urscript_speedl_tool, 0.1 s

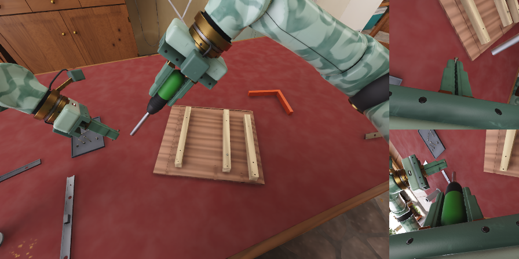R -62 213 269, -63 77 -9, 77 64 1, 30. L -215 346 274, 61 78 9, 56 -36 -75, 2. Base. Head -8 50. Camera 1210, 0 77 64, 100 0 0

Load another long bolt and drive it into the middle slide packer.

speedl(in_tool([0.000, 0.000, 0.000, 0.00, 0.00, 0.00]), a=5) # right
rq_move(208) # right
speedl(in_tool([0.019, 0.065, 0.030, -0.08, 0.24, 1.12]), a=5) # left
rq_move(255) # left
set_base([0.000, 0.000, 0.00])
set_head([0.00, 0.00])
